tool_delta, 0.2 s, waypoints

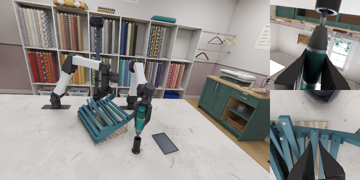R -220 431 854, -1 100 0, 61 1 79, 16. L 62 388 489, -25 23 -94, 97 1 -26, 37. Camera 556, 4 37 93, 99 -11 0

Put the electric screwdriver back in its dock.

R500500500500500500500 L522500504500501500489
